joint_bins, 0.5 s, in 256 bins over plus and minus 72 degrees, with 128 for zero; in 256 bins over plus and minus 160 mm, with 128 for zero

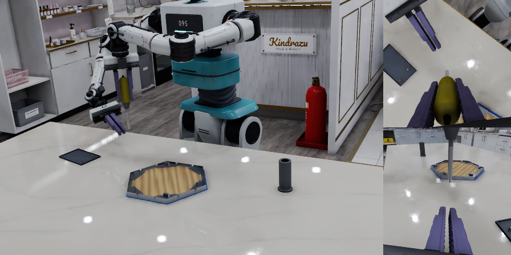R joints 40 68 -85 93 -15 44 -118, 379 -179 67, 16 91 -38, 97 -22 -12, 7. L joints 84 -4 -79 83 82 -100 144, 398 -94 229, 0 -1 -100, -85 52 -1, 34. Torso joints 401. Base. Camera 1464 1359 721, -66 -68 -34, -70 71 -7

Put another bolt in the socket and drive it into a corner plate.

181 123 91 142 61 111 243 1 124 156 131 143 126 127 136 48 129 128 128 128
